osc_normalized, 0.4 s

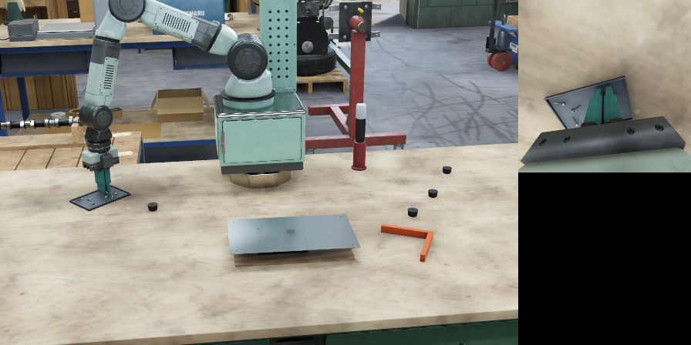R 59 -471 16, 0 0 -100, -59 81 0, 7. Camera 2013 -197 838, -92 9 -38, 10 99 -2

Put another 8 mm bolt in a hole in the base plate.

[0.000, -0.001, 0.013, 0.000, 0.000, 0.000, 0.92]
